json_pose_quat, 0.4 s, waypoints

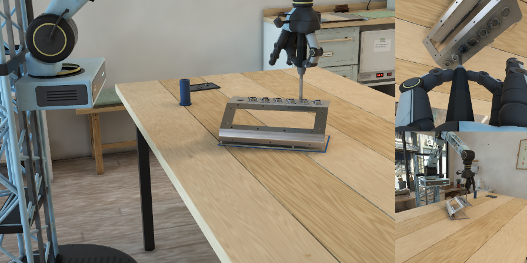R 786 46 221, -1 1 -100, -44 90 1, 21, tips 0 -26 158, 30 106 171, 0 19 160, -30 94 176. Camera 408 -1680 579, 3 95 -31, 100 -4 -3
{"arm": {"position": [0.786, 0.046, 0.221], "rotation": [0.002, 0.224, -0.975, -0.004], "gripper": 0.021, "thumb": [0.000, -0.026, 0.158], "index": [0.030, 0.106, 0.171], "middle": [0.000, 0.019, 0.160], "ring": [-0.030, 0.094, 0.176]}}

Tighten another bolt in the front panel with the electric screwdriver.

{"arm": {"position": [0.787, 0.046, 0.216], "rotation": [-0.001, 0.224, -0.975, -0.003], "gripper": 0.007, "thumb": [0.000, -0.014, 0.153], "middle": [0.000, -0.001, 0.149], "ring": [-0.030, 0.095, 0.176]}}
